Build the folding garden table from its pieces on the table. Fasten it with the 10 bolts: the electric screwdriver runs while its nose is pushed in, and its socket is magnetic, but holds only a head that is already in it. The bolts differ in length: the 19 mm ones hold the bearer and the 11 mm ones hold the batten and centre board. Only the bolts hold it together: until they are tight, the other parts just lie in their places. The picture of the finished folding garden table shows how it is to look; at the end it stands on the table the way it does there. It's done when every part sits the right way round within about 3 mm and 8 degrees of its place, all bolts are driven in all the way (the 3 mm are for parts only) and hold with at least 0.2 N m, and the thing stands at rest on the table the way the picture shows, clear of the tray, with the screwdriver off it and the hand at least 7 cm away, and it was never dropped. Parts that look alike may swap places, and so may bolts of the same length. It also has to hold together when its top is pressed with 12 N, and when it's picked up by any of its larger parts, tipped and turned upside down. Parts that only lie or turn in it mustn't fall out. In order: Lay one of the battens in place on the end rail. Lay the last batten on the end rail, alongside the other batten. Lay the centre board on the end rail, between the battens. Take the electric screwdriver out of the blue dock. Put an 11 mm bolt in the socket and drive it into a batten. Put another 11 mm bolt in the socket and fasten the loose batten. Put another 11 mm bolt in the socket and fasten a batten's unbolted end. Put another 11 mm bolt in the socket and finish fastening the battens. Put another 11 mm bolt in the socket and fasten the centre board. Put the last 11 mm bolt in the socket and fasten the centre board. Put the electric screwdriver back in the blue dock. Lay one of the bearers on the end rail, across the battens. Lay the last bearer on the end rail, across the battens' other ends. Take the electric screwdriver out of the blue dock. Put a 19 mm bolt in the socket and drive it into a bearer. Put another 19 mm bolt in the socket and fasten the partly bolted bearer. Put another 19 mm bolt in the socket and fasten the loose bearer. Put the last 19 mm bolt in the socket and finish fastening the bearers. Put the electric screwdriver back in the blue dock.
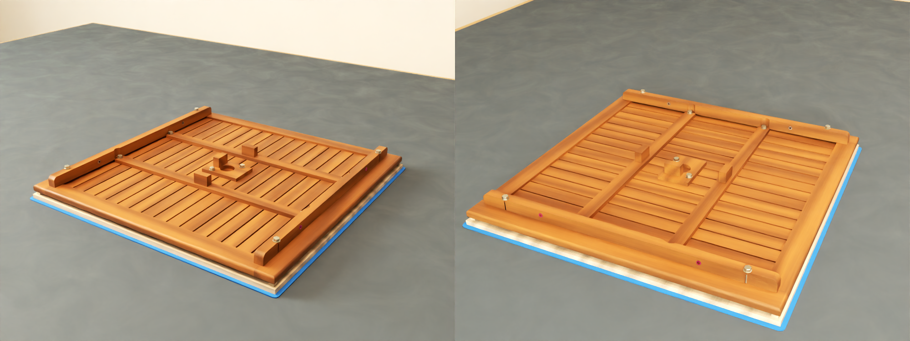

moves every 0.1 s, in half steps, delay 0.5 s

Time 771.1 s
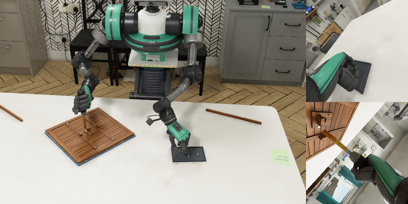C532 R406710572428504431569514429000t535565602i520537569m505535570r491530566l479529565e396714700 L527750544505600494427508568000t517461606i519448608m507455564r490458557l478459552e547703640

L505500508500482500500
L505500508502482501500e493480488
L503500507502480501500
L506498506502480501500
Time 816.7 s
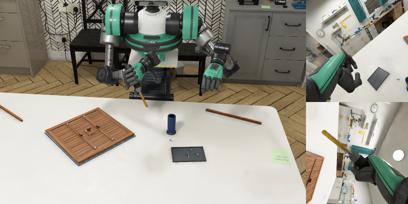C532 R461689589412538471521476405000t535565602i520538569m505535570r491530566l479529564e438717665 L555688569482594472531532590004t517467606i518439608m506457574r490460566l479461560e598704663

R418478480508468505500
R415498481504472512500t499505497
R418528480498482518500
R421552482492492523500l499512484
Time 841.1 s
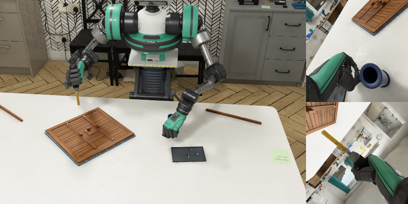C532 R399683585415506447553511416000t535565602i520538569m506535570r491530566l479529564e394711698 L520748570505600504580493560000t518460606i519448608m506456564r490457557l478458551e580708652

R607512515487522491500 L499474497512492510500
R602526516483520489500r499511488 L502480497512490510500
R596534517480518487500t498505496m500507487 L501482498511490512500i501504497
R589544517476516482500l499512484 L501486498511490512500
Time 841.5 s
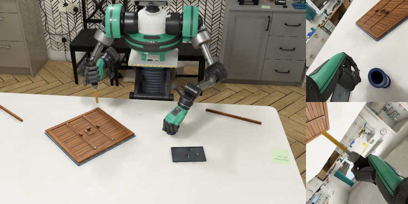C532 R420680587409508459541508409000t535565602i520538569m506535570r491530566l478529564e410717681 L520739570501600508578495562000t518460606i519448608m506456564r490457557l478458551e580706650

R578550515474512478500 L501488498512490510500
R566554512473506475500 L502488497511490509500
R555554507472502473500l500512484 L499488497511490509500
R540550500472498470500 L501490498511490512500
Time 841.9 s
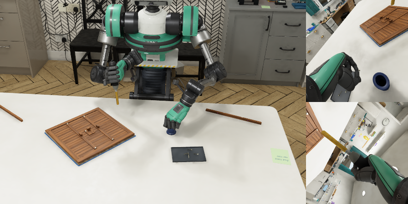C532 R442683590404510473527498404000t536565603i520538569m506535570r491530566l478529564e429720673 L520733569493599516575495566000t518460606i519448608m506456564r490457557l478458551e579705648

R531544496475496469500 L501492498511492512500
R523540494475492469500 L503492499512492510500
R520538494476492468500 L502492497511490509500t500498499
R517534492476490468500r500511489 L501492498510490511500
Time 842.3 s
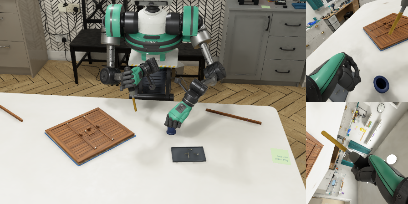C532 R457692593404517478518480404000t535566602i520538569m506535570r491530565l478529564e441723674 L520731569485596522571495570000t518460606i519448608m506456564r490457557l478458551e579704647

R515532491477490469500e487508513 L500496500510492511500
R514530490476488470500 L500496500509494508500
R511528490477488469500 L500498500507494504500
R508526488477488469500m499507487 L500496500505496503500
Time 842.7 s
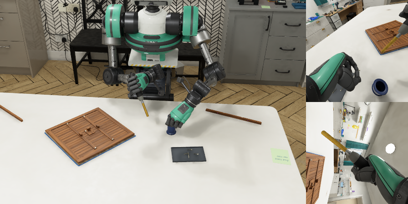C532 R466703593410533471513457411000t535566602i520538569m506535570r491530565l479529564e444725678 L520729568475593529566494575000t518460606i519448608m506456564r490457557l478458551e578704647

R509524487477488469500 L502498501
R510526485478488471500r499511489
R514526483483490475500t499504498
R520522480488494482500
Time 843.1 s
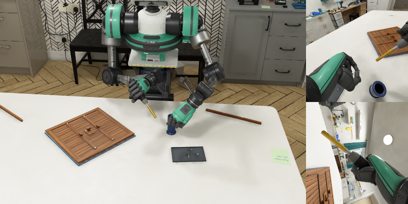C532 R469710591419543460509442419000t535566602i520538569m506535570r491530565l479529564e441726681 L520728568468589533563494578000t518461606i519448608m506456564r490457557l478458551e577705647

R527514477493496488500
R526508481t498504498m500507487
R520504487
R512500496
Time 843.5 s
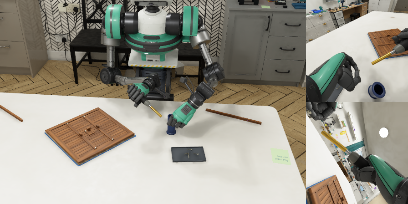C532 R472716587435552444501427431000t535566602i520538569m505535570r491530565l479529564e438727684 L519727568465587535561493579000t518461606i519448608m506456564r490457557l478458551e577705647

hold
hold
R500498500m501507487
Rl499512484
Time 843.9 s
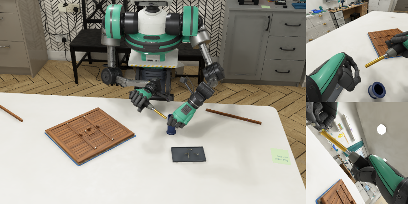C532 R477721582441553439497423436000t535565602i520538569m505535570r491530566l479529564e441727683 L519727568466587535561492579000t518461606i519448608m506456564r490457557l478458551e577705647

hold
hold
Rt499504497
hold
hold
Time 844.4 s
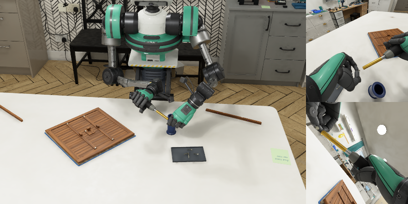C532 R478721581441553439497424436000t535565602i520538569m505535570r491530566l479529564e442726682 L519727568466587535561492579000t518461606i519448608m506456564r490457557l478458551e577705647

Lt500498500
hold
Rm500507486
Rr498511489
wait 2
Rr499511489
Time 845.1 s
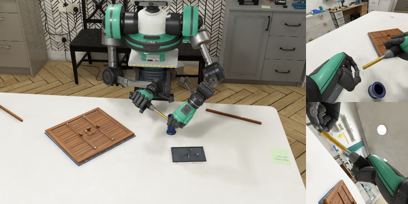C532 R478721581441553439497424436000t535565602i520538569m506535570r491530566l479529564e442726682 L519727568466587535561492579000t518461606i519448608m506456564r490457557l478458551e577705647

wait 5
Rt498504498m500507487
Li501505496
hold
hold
Rr500511489
hold
hold
Rt498504497
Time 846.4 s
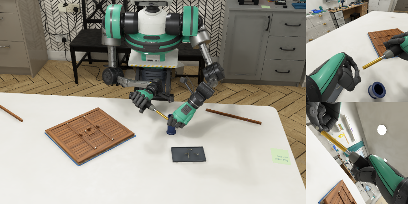C532 R478721581441553439497424436000t535565602i520538569m505535570r491530566l479529564e442726682 L519727568466587535561492579000t518460606i519448608m506456564r490457557l478458551e577705647

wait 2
Rr499511489
hold
Rt499504498
R502498501500500500500
R506500499
R508502495
R509500494498498499500
R509500494 L500496500
R508500495
R506500499500500500500
R503500499
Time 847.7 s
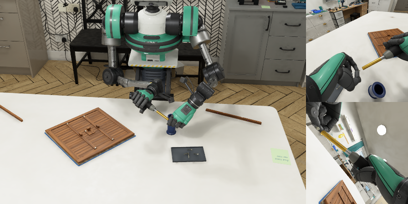C532 R479721581441553439498423436000t535565602i520538569m505535570r491530566l479529564e443726682 L519727568466587535561492579000t518461606i519448608m506456564r490457557l478458551e577705647

R503500499
hold
R503498499500500500500
R503494499494496506500
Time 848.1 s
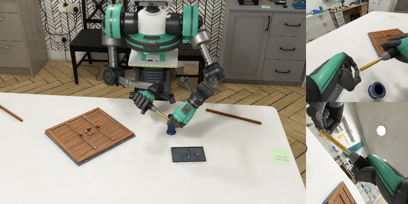C532 R480722580442552438498423437000t535565602i520538569m505535570r491530566l479529564e444726681 L519727568466587535561492579000t518461606i519448608m506456564r490457557l478458551e577705646

R502492497486494510500
R500490496482494512500
R499490494482494512500m499508487
R500490496482494512500
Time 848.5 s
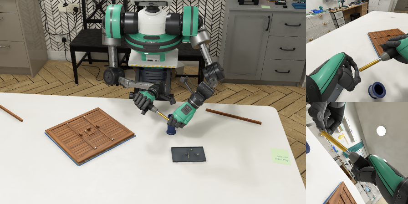C532 R481722579441552438498423437000t535565602i520538569m505535570r491530566l479529564e444726681 L520727568466587535561492579000t517461606i519448608m506456564r490457557l478458551e577705646

R500490496484494511500
Rr498511490
Rm500508487
R500498500500500500500
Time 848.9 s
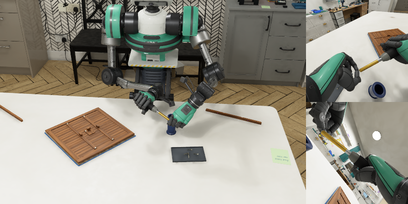C532 R481720578441542431506417444000t535565602i520538569m505535570r491530566l479529564e441726680 L520727568466587535561492579000t517461606i519448608m506456564r490457557l478458551e577705646

Rr499511489
hold
hold
Rm501508487
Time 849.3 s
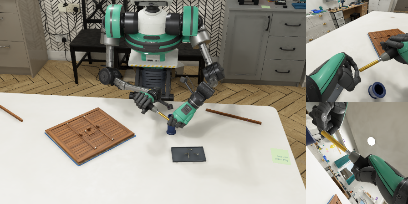C532 R481719577441532426513413453000t535565602i520538569m505535570r491530566l479529564e438725679 L520727568466587535561492579000t517461606i519448608m506456564r490457557l478458551e577705646

hold
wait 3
Rr500511489
hold
hold
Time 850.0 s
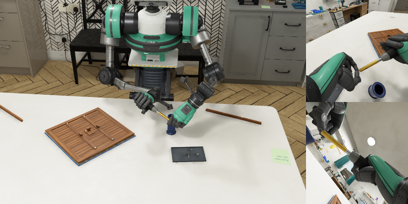C532 R481719577441531425514413453000t535565602i520538569m506535570r491530566l479529564e438725679 L520727568465587535561492579000t517461606i519448608m506456564r490457557l478458551e577705646

hold
Rt498505497r499511489
hold
R498498503
R498496503m500508487
R499496502499500502500
hold
R500498500499500502500
hold
R502498501
R503498499t499505497
hold
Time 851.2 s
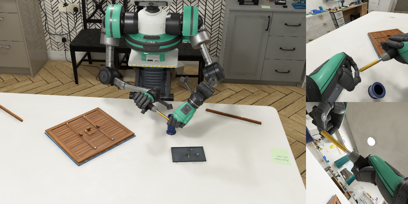C532 R480718578441531425514413453000t535565602i520538569m506535570r491530566l479529564e437725679 L519727568466587535561493579000t517461606i519448608m506456564r490457557l478458551e577705646

R502502501506502494500
R501506503512506489500
R502506504518508488500
R502506504519508486500
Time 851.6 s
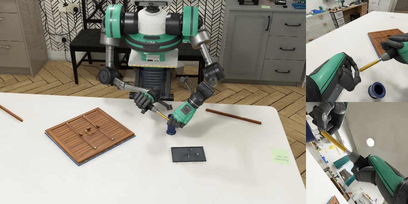C532 R480718577441529425515413454000t535565602i520538569m506535570r491530566l479529564e437725678 L519727568466587535561492579000t517461606i519448608m506456564r490457557l478458551e577705646

R501506506519508486500e518500502
R501506506519508486500
R502504504515506491500
Rm499507487
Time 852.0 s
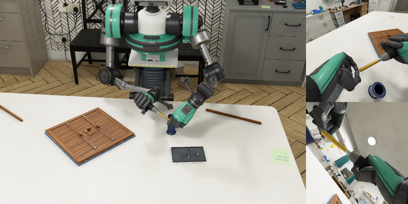C532 R481719578441534427512414451000t535565602i520538569m506535570r491530566l479529564e439725679 L520727568466587535561492579000t517461606i519448608m506456564r490457557l478458551e577705646

Rt498504497r498511489
L499498502
hold
hold
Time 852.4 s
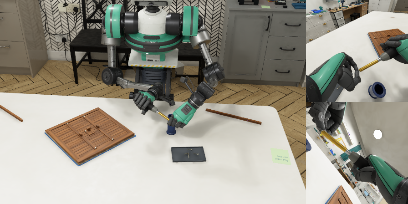C532 R481721579441548434502420440000t535565602i520538569m506535570r491530566l479529564e442725680 L520727568465587535561493579000t517461606i519448608m506456564r490457557l478458551e577704646

Rm500508487
Rt499504498
Rr499511488
hold
Rm501508487
hold
hold
Rr500511489
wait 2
R499498502
R497496505r499511489
R494496506
R491496506
R491494506
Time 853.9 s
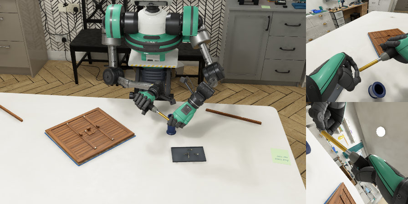C532 R481722579442551437499422437000t535565602i520538569m506535570r491530565l479529564e443725680 L520727568466587535561492579000t517461606i519448608m506456564r490457557l478458551e577705646

R493494507
R494494506m500507487
hold
hold
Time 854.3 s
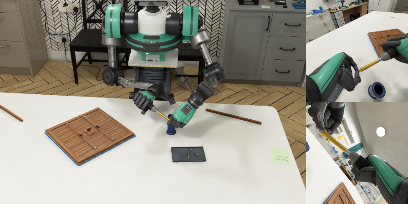C532 R480721580441551437500422437000t535565602i520538569m506535570r491530565l479529564e443726680 L519727568466587535561492579000t517461606i519448608m506456564r490457557l478458551e577705646

L500500500
hold
hold
hold
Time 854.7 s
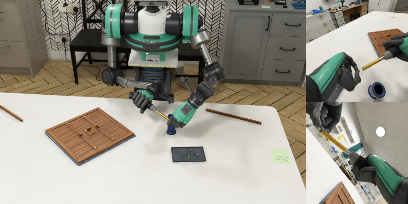C532 R479721581441551437500422437000t535565602i520538569m506535570r491530565l479529564e441726681 L519727568466587535561492579000t517461606i519448608m506456564r490457557l478458551e577705646

hold
hold
Rr498511489
Rm499508487
hold
hold
Rr499511489
hold
Rm500508487
hold
hold
hold
Ri501506486m501507487
hold
Rt498504498
hold
hold
Rr500511489
hold
hold
Rr499511489
hold
Rm500508487
Ri500506487
hold
hold
Rt499504497
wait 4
R501498503498500499500
R501500503496502500500m499507487
R501502506490502501500r498511489
R501500506487502501500
R503500507487502501500
R502502504488502500500r499511489
R502500504491500499500
